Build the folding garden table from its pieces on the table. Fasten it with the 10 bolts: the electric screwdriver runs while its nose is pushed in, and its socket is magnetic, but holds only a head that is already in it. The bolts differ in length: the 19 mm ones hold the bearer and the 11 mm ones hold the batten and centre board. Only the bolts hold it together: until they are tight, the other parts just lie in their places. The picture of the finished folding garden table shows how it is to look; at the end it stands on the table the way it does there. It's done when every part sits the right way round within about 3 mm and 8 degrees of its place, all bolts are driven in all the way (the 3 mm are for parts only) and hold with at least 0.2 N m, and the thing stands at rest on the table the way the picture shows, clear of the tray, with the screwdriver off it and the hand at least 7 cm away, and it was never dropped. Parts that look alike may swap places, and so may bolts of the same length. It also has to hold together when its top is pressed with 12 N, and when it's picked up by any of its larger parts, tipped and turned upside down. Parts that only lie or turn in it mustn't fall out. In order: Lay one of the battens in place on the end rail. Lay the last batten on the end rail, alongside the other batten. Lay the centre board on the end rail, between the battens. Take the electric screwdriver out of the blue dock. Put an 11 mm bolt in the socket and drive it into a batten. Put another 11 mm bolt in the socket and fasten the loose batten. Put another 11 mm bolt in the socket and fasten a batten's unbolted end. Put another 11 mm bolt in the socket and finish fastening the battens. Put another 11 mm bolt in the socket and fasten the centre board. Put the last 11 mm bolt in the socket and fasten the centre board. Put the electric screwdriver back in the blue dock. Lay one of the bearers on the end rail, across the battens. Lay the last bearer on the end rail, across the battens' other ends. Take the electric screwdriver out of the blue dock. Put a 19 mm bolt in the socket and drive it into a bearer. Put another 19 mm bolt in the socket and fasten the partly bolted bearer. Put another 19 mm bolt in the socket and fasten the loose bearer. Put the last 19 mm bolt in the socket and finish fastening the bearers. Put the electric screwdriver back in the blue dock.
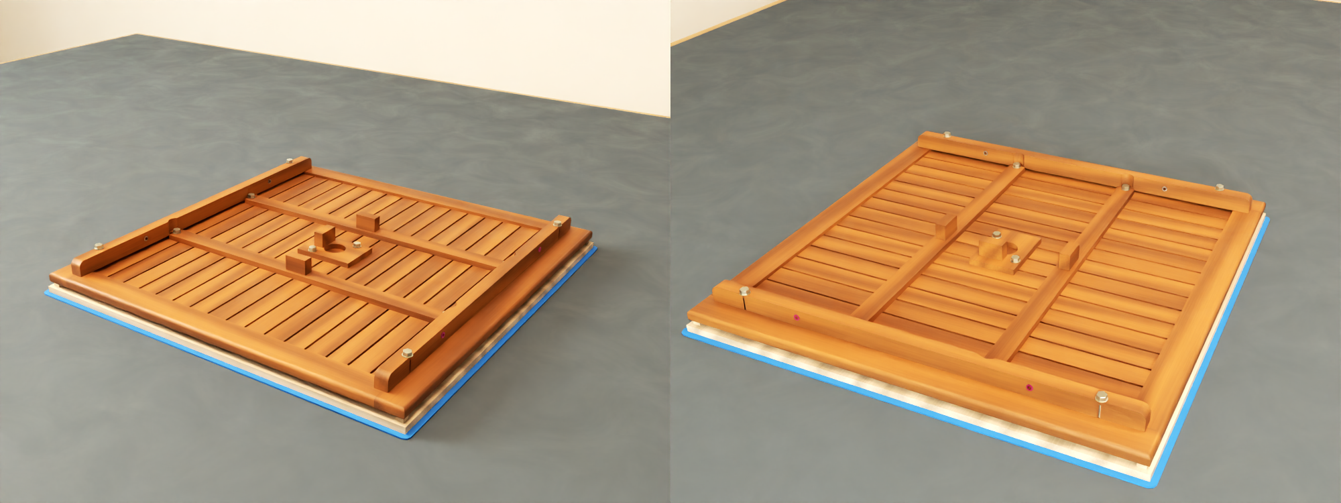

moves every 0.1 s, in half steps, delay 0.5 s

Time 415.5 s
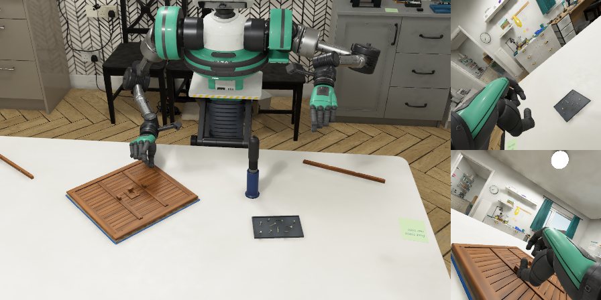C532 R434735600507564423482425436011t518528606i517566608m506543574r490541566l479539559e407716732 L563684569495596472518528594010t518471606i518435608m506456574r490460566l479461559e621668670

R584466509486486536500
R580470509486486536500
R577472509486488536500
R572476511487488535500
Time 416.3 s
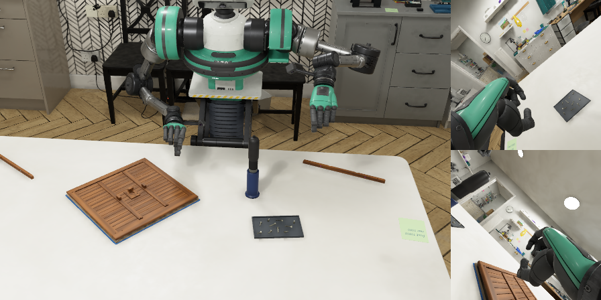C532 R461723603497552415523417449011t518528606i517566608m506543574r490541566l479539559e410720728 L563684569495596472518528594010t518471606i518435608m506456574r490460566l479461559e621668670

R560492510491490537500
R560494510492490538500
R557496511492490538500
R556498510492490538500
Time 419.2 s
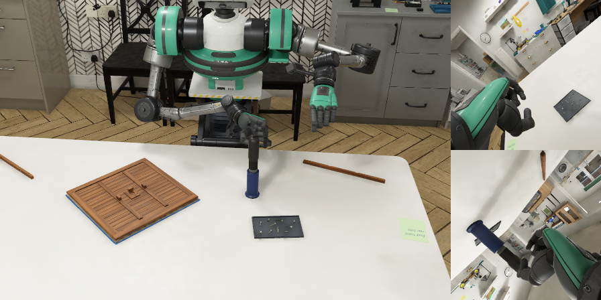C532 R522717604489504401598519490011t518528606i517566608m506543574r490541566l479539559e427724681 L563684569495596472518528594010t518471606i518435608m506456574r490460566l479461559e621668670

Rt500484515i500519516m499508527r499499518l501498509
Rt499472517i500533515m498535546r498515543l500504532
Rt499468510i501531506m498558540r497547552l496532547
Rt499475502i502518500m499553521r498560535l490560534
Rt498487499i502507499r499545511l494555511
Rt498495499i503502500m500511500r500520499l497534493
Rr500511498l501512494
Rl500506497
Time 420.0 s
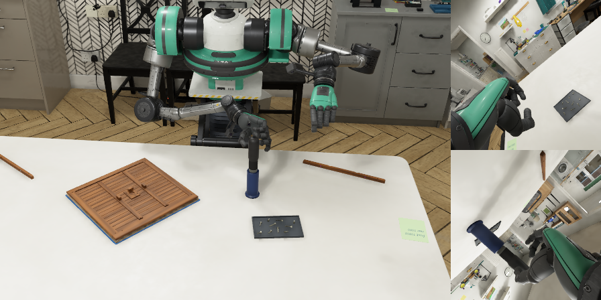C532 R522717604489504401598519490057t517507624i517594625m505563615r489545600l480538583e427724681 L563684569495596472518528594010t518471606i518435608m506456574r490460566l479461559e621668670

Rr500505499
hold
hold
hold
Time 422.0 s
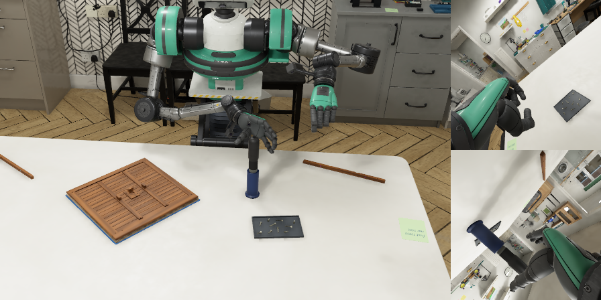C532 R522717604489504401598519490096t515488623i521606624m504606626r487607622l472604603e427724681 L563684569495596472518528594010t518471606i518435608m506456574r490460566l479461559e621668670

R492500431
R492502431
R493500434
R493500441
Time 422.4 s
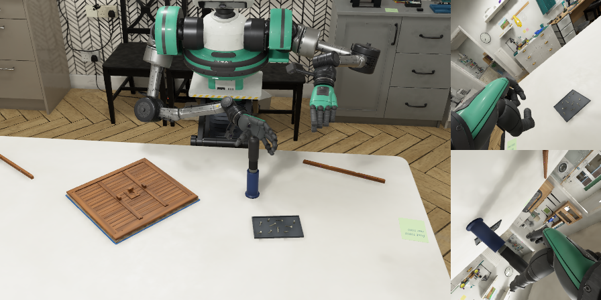C532 R522717600489504401598519490096t515488623i521606624m504606626r487607622l472604603e427723679 L563684569495596472518528594010t518471606i518435608m506456574r490460566l479461559e621668670

R493500448
R494500461
R496500473
R498500484
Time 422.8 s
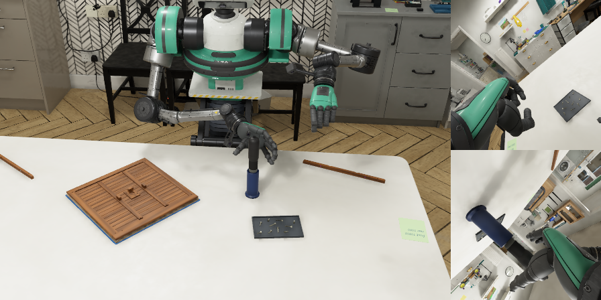C532 R521717588489504401598519490096t515488623i521606624m504606626r487607622l472604603e428720672 L563684569495596472518528594010t518471606i518435608m506456574r490460566l479461559e621668670

R498500489
hold
R499500497
hold
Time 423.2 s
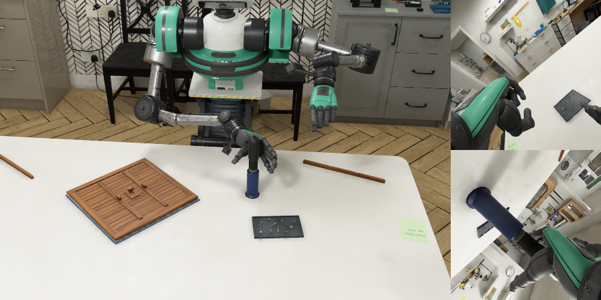C532 R520718575489504401598519490096t515488623i521606624m504606626r487607622l472604603e430717667 L563684569495596472518528594010t518471606i518435608m506456574r490460566l479461559e621668670

hold
hold
hold
hold
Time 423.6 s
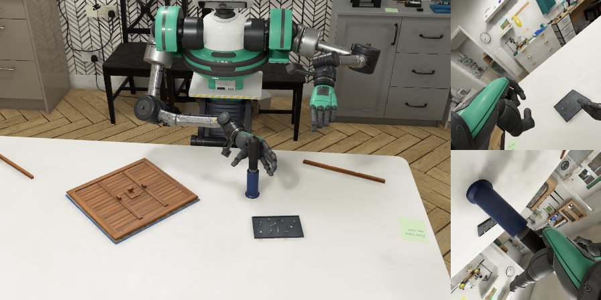C532 R520718573489504401598519490096t515488623i521606624m504606626r487607622l472604603e430716666 L563684569495596472518528594010t518471606i518435608m506456574r490460566l479461559e621668670

hold
Rt503507502i501483503m500494500r500499500
Rt510527504i500449494m500469496r500479502l501494503
Rt515551497i499436465m501438468r502442485l503466506
Rt513563482i499458440m501444446r503433453l506437486
Rt508544480m501471447r502458440l506442454
Rt504525484i500503478m500494474r501490456l499472450
Rt501511490i500503491m500500491r500501485l501498467
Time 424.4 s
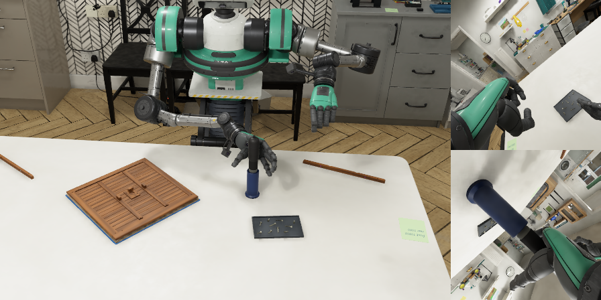C532 R520718573489504401598519490091t517492624i521594627m504602626r487605622l472604603e430716666 L563684569495596472518528594010t518471606i518435608m506456574r490460566l479461559e621668670

Rt502509492i500503490m500500491r500502487l501502484
Rt502508492i500504490m500501489r500503486l501504483
Rt501507494i501504489m501501488r500504485l501506480
Rt500504496i501505488m501502487r500505484l501507479
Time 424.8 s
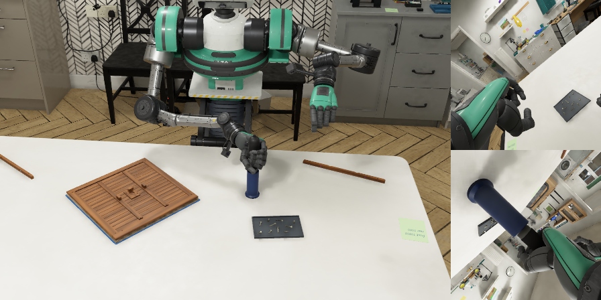C532 R519718573489504401598520490000t531553612i520538575m505540577r490535578l477539588e430716666 L563684569495596472518528594010t518471606i518435608m506456574r490460566l479461559e621668670

Rt499505496i501506487m501502486r500506483l501508478
Rm500503486r500506482l501508477
Rt499505497i500507487m500503485r500508482l501508477
Ri500507487m500504484r500507481l501508478
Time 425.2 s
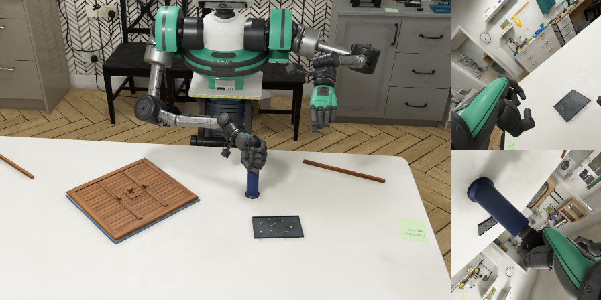C532 R519718572489503401598520490000t535563602i520538573m505539575r490534572l477534571e430716666 L563684569495596473518528594010t518471606i518435608m506456574r490460566l479461559e621668670

Rt499505498m500505483
Ri500507486r499507480l501509477
Rm500504482
Rt498505498r499507479l501509476
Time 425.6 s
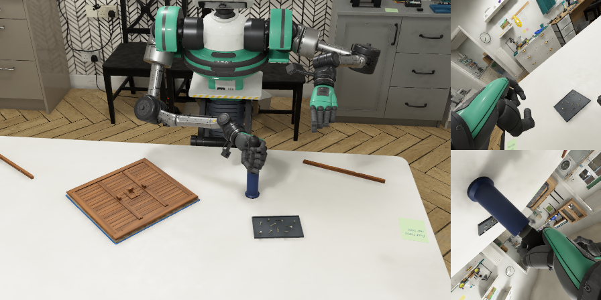C532 R519718572489503401598520490000t535565600i521538572m506538574r491533571l477533571e430716666 L563684569495596473518528594010t518471606i518435608m506456574r490460566l479461559e621668670

Ri500507486m500504482
Rl501509476
Ri500506485m500505482l501509474
Rt498506496m500505481r500508479l501510475
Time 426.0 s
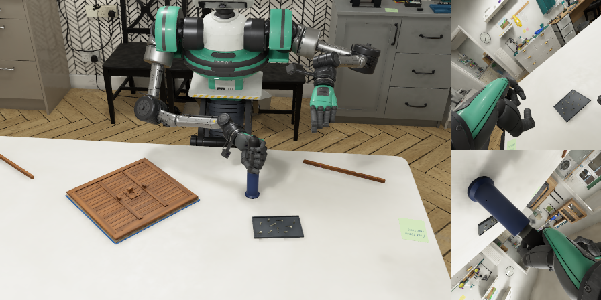C532 R519718572489503401598520490000t535565601i520538572m505538573r491532571l478533570e430716666 L563684569495596473518528594010t518471606i518435608m506456574r490460566l479461559e621668670

Rr500508478l500510474
Ri499507485m500505481l500511475
Rm500505480r499509478l500511475
Rt498507496i499507485r499509478l500511475
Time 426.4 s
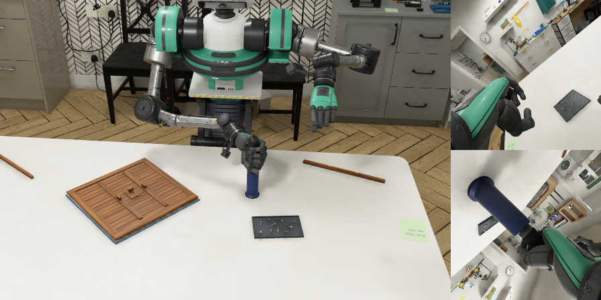C532 R519718572489503401598520490000t535565602i520537571m506537573r491531570l478531570e430716666 L563684569495596473518528594010t518471606i518435608m506456574r490460566l479461559e621668670

hold
Ri499507484r499509478
Rm499505480
hold
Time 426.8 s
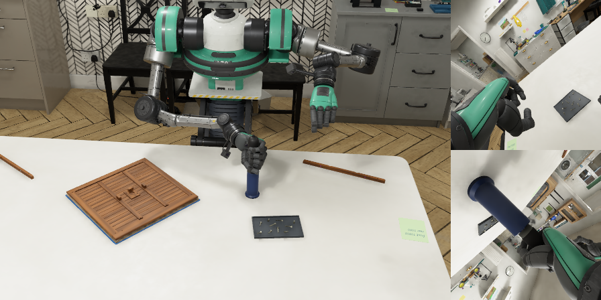C532 R519718572489503401598520490000t535565602i520537571m506536572r491530569l479530569e430716666 L563684569495596473518528594010t518471606i518435608m506456574r490460566l479461559e621668670

Rt497507495r499509477
Rt497508495m500506479
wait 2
Rt498508495
hold
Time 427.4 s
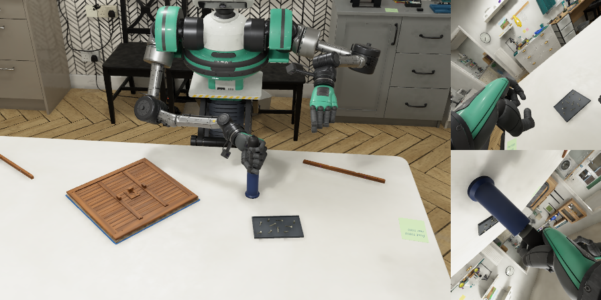C532 R519718572489503401598520490000t535564603i520536571m505535572r491530569l479530569e430716666 L563684569495596473518528594010t518471606i518435608m506456574r490460566l479461559e621668670

Rt497508494
hold
hold
Ri499507484m499506479
Rt498508495l499511475
Rr499510478
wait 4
Rt497509495
hold
hold
hold
Rm500506479
hold
hold
Rt498509493
hold
Rt498510493
hold
Rt497509494
hold
Lt500498501i500502500
R503494509 L501502491502500497500t500495501i500505500
R505488508 L501508479508500491500i500505500
R503472507 L502520461514500483500t500497500
R503456507503498499500 L501528443520500477500t500500499i500502499r500500499
R500438504 L501534429525500473500t500498498i501504498m500500497r500500497l500499498
R497428501t497509495 L499538421526500471500t500496497i501505497l501499497
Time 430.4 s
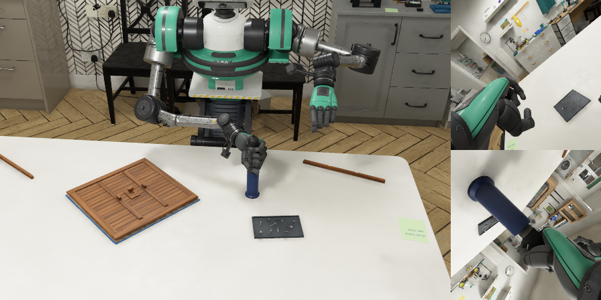C532 R519718572489503401598520490000t535565602i520536570m506535571r491529569l478529569e430716666 L563684569495596473518528594010t518471606i518435608m506456574r490460566l479461559e621668670

R497422501 L498544415527502477500i501505498m500500497r500500497
R499420502m499506479 L497548412527506484500t500501502i500498502m500500502r500500502l500500502
R502420501t498509494 L492552416524508496500t500503502i499496502l500500502
R502424501501502498500 L486554422518508509500i499496502
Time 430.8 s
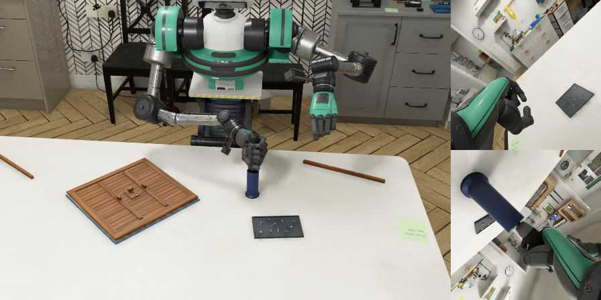C532 R520714573490503401598520490000t535565602i520536570m506535571r491529569l478529569e429715664 L564688562505598481520518596003t518466607i518440608m506456574r490460566l479461559e614673659

R501442503504504493500 L479560441509508523500m500500501l500500501
R497462505507508485500 L473562461501508532500
R492488509508514477500 L468570487495508533500
R488508511507518471500 L463574505492510528500
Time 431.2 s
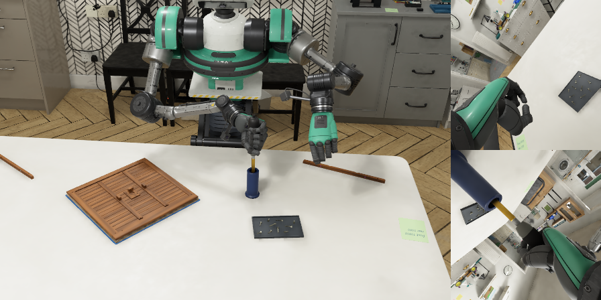C532 R519701573490504401598520491000t535565603i520536570m506535571r491529569l478529569e428710658 L565696548518598498522498597000t518463604i519445605m506456571r490460563l479460556e597674641

R488522511508520469500 L458582521491510518500
R488524511509520468500t498510493 L454584530489512510500
R486524510507520467500 L454584534491512499500e522550533
R484524511507520467500e521534542 L456580538493510493500
